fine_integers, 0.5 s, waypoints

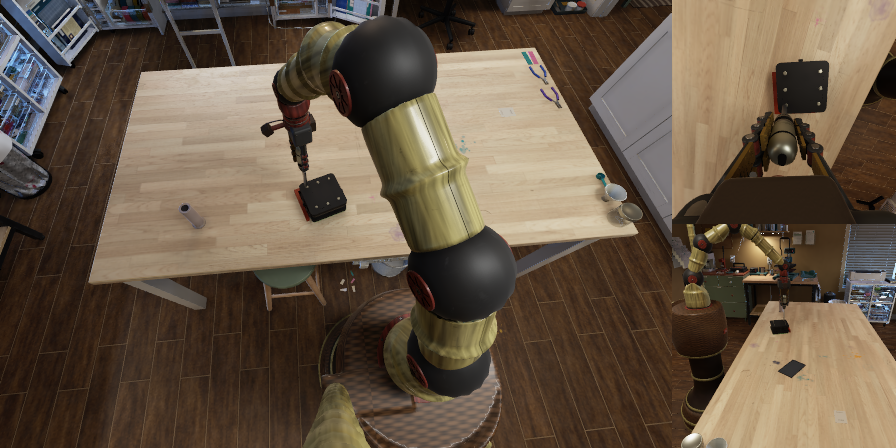R 608 239 219, 1 1 -100, -95 -31 -1, 32. Base. Camera 35 189 979, 42 -4 -91, -9 -100 0
60761,23877,21910,-25315,18365,-6,3173,0,0,0

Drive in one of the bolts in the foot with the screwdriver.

60218,23562,20893,-25470,18488,54,0,3,2,-1
